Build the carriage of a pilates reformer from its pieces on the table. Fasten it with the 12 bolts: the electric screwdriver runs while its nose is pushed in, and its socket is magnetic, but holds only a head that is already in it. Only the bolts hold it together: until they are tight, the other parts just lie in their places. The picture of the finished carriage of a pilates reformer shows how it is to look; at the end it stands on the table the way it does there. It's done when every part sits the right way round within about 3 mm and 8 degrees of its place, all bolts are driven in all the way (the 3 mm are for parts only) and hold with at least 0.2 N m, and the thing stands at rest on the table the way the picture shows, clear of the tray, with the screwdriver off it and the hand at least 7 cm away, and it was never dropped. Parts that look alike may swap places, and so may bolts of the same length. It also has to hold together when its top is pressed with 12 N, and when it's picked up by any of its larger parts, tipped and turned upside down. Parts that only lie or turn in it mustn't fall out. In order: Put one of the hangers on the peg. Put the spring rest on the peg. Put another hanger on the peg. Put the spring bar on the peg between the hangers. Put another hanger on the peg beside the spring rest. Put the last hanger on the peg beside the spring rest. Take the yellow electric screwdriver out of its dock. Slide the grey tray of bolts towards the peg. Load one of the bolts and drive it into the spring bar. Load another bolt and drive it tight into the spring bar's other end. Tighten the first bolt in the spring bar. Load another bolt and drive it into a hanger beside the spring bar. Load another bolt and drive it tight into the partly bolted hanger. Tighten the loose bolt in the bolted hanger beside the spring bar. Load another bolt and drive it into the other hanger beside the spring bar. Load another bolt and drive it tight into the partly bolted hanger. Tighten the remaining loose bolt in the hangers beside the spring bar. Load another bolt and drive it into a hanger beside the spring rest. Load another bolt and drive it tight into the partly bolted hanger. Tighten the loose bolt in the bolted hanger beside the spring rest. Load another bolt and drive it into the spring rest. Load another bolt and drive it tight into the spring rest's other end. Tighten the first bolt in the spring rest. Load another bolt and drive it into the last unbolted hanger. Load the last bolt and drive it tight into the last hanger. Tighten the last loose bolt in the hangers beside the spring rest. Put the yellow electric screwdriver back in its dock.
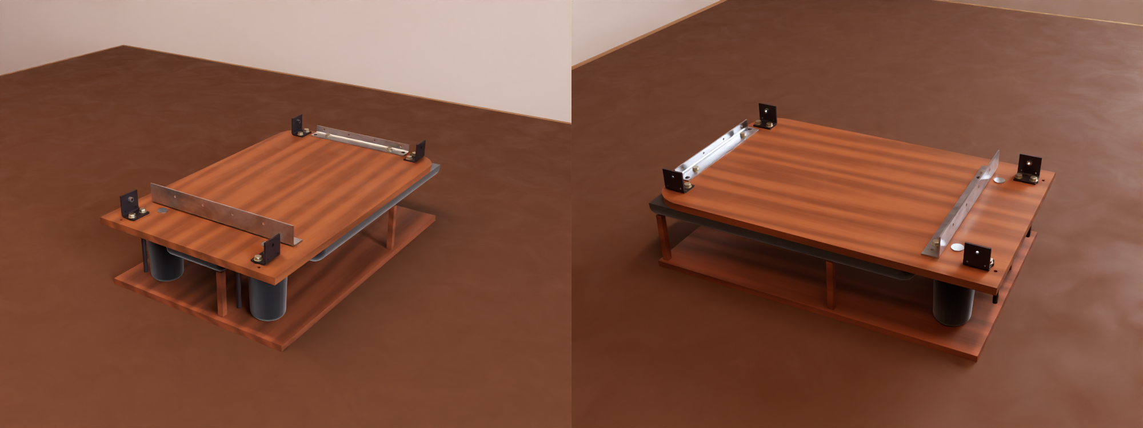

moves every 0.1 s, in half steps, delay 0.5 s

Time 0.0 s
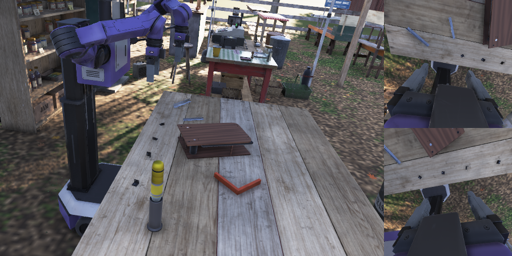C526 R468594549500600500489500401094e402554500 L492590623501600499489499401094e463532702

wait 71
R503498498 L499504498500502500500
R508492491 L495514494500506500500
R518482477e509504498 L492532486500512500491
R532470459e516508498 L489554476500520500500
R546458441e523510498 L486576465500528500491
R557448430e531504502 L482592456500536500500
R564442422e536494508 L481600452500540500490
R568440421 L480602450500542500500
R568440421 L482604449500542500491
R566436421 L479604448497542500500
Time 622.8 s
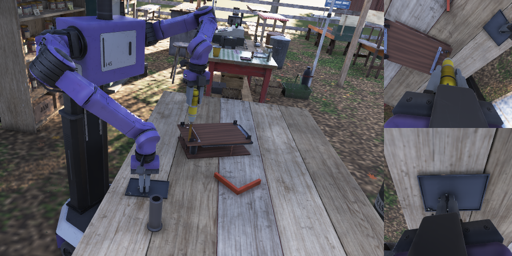C526 R473670460500600500599500513008e411560445 L511609524500600498411499453034e520535606

hold
hold
hold
hold
hold
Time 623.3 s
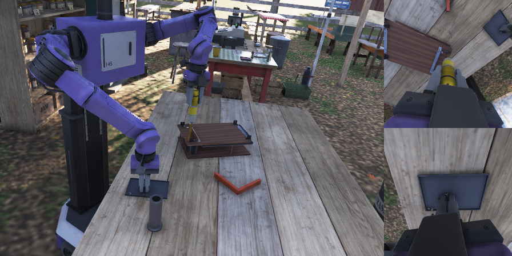C526 R473670460500600500599500513008e411560445 L512609524500600498411499454034e520535606

hold
hold
hold
hold
hold
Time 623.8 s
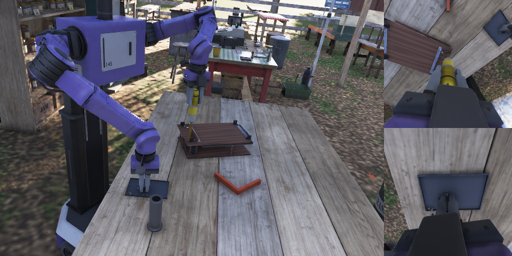C526 R473670460500600500599500513008e411560445 L512609524499600498411499453034e520535606

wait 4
R498500501
R498494501
R500484503
R498470514
R494458529
R493464538
R493484538501500502500
R496506528
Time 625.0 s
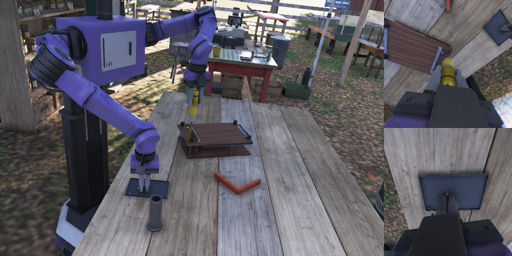C526 R473669460500600500599500513008e411560445 L512609524499600498411499453034e520535606

R499520516
R501520504
hold
hold
hold
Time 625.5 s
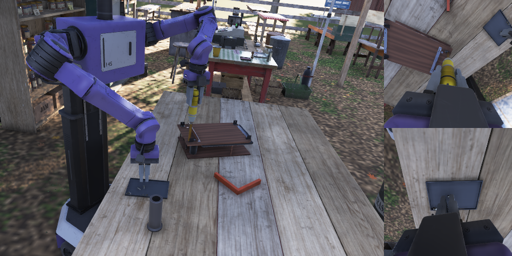C526 R472663466500600500599500513008e410555445 L512609524500600498411499454034e520535606

hold
hold
hold
hold
hold
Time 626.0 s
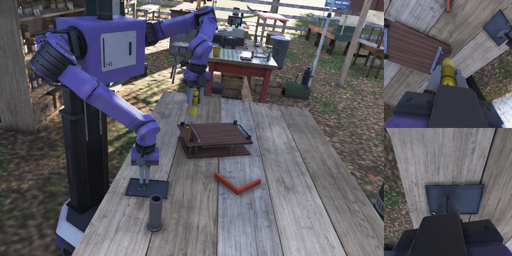C526 R472666467499600501599500513008e412556445 L512609524499600498411499453034e520535606

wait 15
R500500497
R502502489
R503506478e492510496
R504510465499502498500
R504514465
R501518472
R501516484
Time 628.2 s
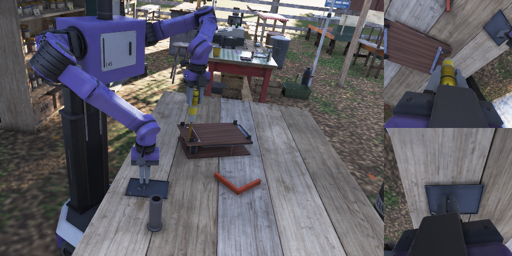C526 R472666467500600501599500513008e412556445 L512609524499600498411499453034e520535606

hold
hold
hold
hold
hold
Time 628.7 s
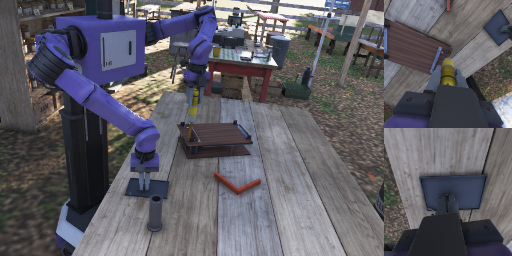C526 R473669461500600500599500513008e411559445 L512609524500600498411499453034e520535605

hold
R500504500
R500508500
R500512500
R500498500
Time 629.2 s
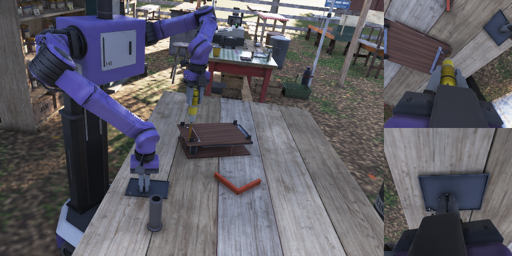C526 R473670460500600500599500513008e411559445 L512609524499600498411499453034e520535606

hold
hold
hold
hold
hold
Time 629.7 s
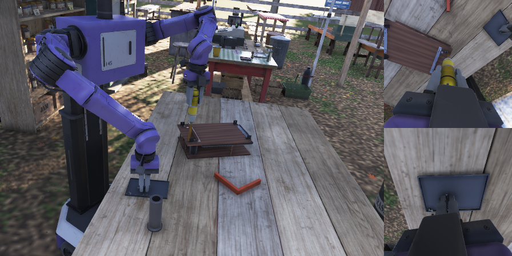C526 R473670460500600500599500513008e412560445 L511609524500600498411499454034e520535606

R500502500
R500506500
R500508500
R500500500
hold
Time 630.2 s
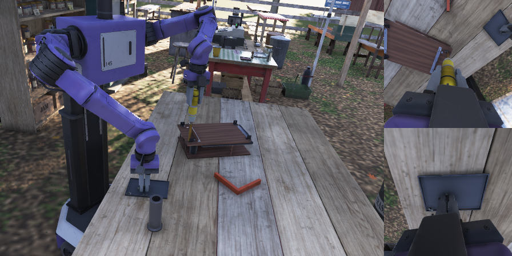C526 R473670460500600500599500513008e411559445 L512609524500600498411499454034e520535605

hold
hold
hold
hold
hold
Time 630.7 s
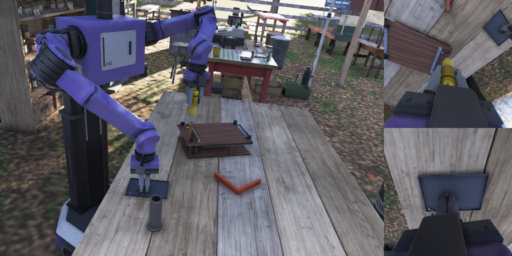C526 R473670460500600500599500513008e412559445 L512609524500600498411499454034e520535606

R500502500
R499506498
R499510498
R499514496500498500500
R500500500500500500500
hold
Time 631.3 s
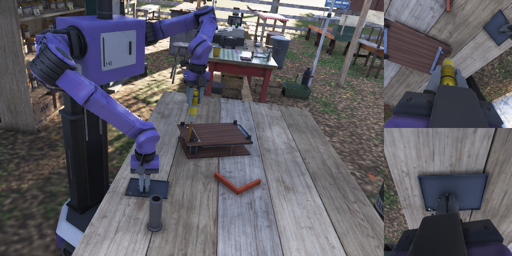C526 R473670460500600500599500513008e412559445 L512609524500600498411499454034e520535606

hold
hold
hold
hold
hold
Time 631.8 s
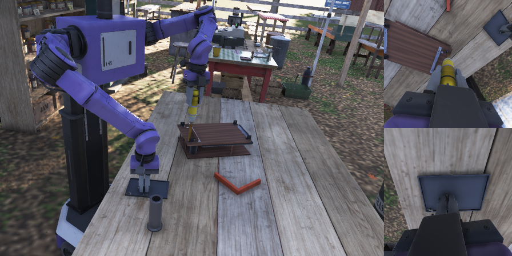C526 R473670460500600500599500513008e412559445 L511609524500600498411499454034e520535606

hold
hold
hold
hold
hold
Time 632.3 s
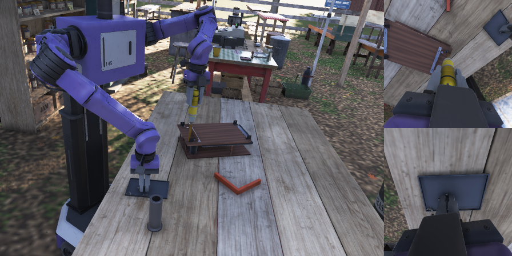C526 R473670460500600500599500513008e412559445 L512609524500600498411499454034e520535606

hold
hold
hold
hold
hold
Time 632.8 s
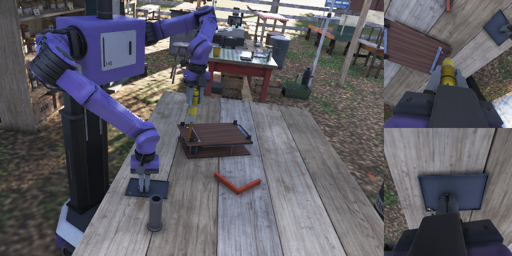C526 R473670460500600500599500513008e412559445 L512609524500600498411499453034e520535606

hold
hold
hold
hold
hold
hold
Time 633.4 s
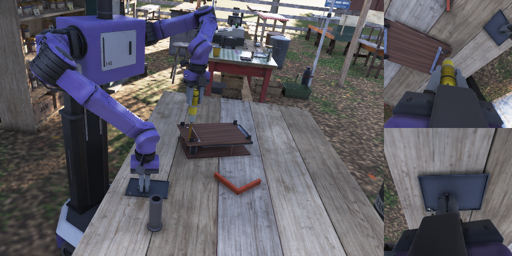C526 R473670460500600500599500513008e412559445 L512609524500600498411499454034e520535606

hold
R500498500
R502490499
R501476504
R498460521500498500500
R494458535
R494474539
R496498531
R497516520
R499522508
R498516501
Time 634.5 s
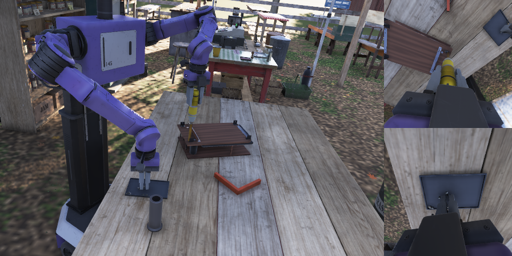C526 R473667461500600500599500513008e411557445 L512609524499600498411499453034e520535605

hold
hold
hold
hold
hold
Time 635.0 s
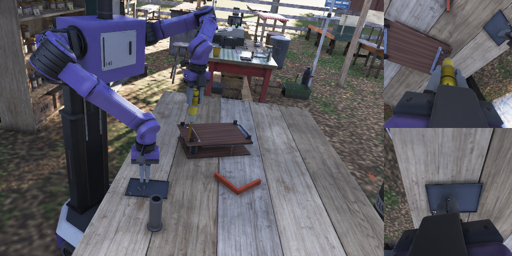C526 R473665467500600500599500513008e412555445 L512609524499600498411499453034e520535606

hold
hold
hold
hold
hold
hold
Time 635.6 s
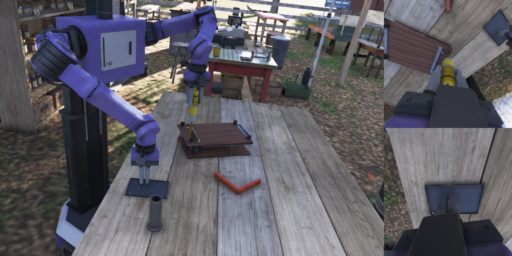C526 R472666467500600500599500513008e413556446 L512609524499600498411499453034e520535606

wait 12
R500500497
R503502488
R503506478e492512496
R506510468
R505512466500502500500
R504514472
R501514484
hold
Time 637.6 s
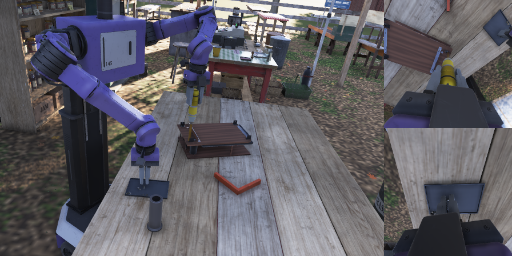C526 R473667466500600500599500513008e413556445 L512609524499600498411499453034e520535606

hold
hold
hold
hold
R500500500
